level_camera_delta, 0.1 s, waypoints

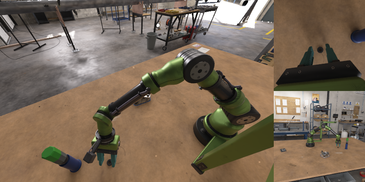R -121 509 100, -4 91 -42, -99 0 11, 42. Camera 550, 0 70 71, 100 0 0

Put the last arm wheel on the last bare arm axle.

R500508499
